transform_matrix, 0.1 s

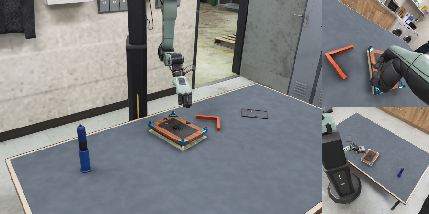R 139 -365 102, 5 0 -100, 13 -99 1, 2, tips 22 42 128, 24 72 131, 8 52 89, -14 49 79. Base. Camera -108 -1847 836, 7 89 -44, 100 -7 1
matrix: 0.990 0.129 0.048 0.139 0.129 -0.992 0.000 -0.365 0.047 0.006 -0.999 0.102; gripper: 0.002; thumb: 0.022 0.042 0.128; index: 0.024 0.072 0.131; middle: 0.008 0.052 0.089; ring: -0.014 0.049 0.079
base: 0.000 0.000 0.000

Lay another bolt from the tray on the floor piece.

matrix: 0.958 0.283 0.050 0.160 0.283 -0.959 0.016 -0.362 0.052 -0.001 -0.999 0.100; gripper: 0.001; thumb: 0.022 0.041 0.128; middle: 0.007 0.052 0.089
